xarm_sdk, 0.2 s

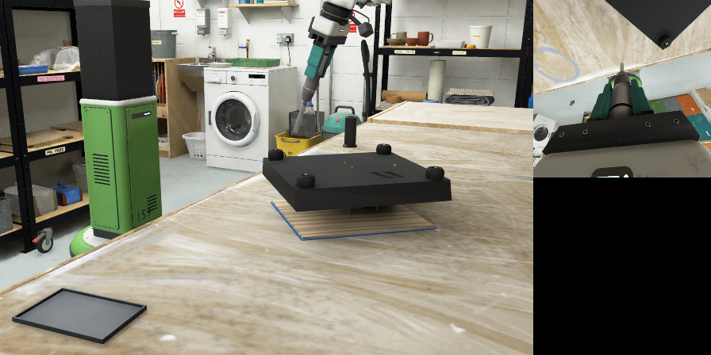R 608 -112 286, -35 3 -94, -9 -100 0, 31. Base. Camera 1099 -1311 375, -44 86 -26, 89 46 0
arm.set_servo_cartesian([607.6, -112.1, 286.3, -180.0, 20.6, -5.4])
arm.set_gripper_position(278)
base.move(0.0, 0.0, 0.0)

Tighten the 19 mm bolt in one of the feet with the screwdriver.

arm.set_servo_cartesian([585.3, -174.2, 297.6, -180.4, 12.1, -20.9])
arm.set_gripper_position(0)
